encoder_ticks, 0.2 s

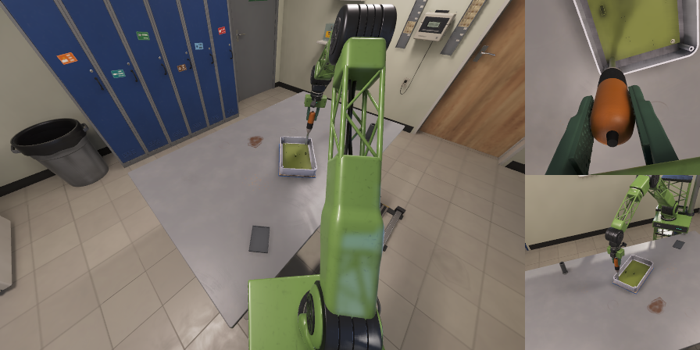R joints 10 45 78 0 56 0, 976 -167 205, 0 1 -100, 18 98 1, 36. Torso joints 583. Base. Head -4 46. Camera 20 189 745, 69 -5 -72, -7 -100 0
2166,2558,2940,2048,2691,2043,36,583,0,0,2048,2003,2571

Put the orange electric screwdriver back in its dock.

2166,2560,2940,2047,2690,2044,0,582,0,0,2048,2002,2571
